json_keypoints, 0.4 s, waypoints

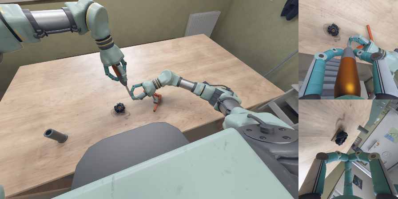R 475 -49 850, 0 93 -37, 0 37 93, 0, tips 0 -7 133, 6 4 133, -7 4 133. L 494 -25 997, -13 -14 -98, 76 -65 -1, 29, tips 0 23 146, 20 -10 145, -20 -10 145. Base. Camera 95 -25 1352, 54 -19 -82, -33 -94 0
{"right": {"points": [474.0, -160.6, 894.6, 474.5, -52.7, 841.1, 474.5, -45.3, 859.7], "thumb": [0.0, -7.0, 133.0], "index": [6.2, 4.0, 132.9], "middle": [-7.4, 3.8, 133.0]}, "left": {"points": [510.0, -7.9, 1114.3, 512.7, -40.7, 996.3, 475.4, -8.9, 996.8], "thumb": [0.0, 22.8, 146.2], "index": [20.0, -10.3, 145.3], "middle": [-19.8, -10.4, 145.4]}, "base": [0.0, 0.0, 0.000]}

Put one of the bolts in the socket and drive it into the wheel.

{"right": {"points": [474.9, -160.1, 896.7, 475.4, -52.2, 843.4, 475.4, -44.9, 862.0], "thumb": [0.0, -2.4, 130.1], "index": [0.6, 0.3, 128.9], "middle": [-1.1, 1.0, 129.1]}, "left": {"points": [509.7, -7.8, 1115.3, 507.1, -35.9, 997.4, 480.6, -13.3, 997.7], "thumb": [1.0, -2.3, 133.2], "index": [-6.1, 11.5, 124.3], "middle": [2.3, 5.4, 130.4]}, "base": [0.0, 0.2, 0.000]}
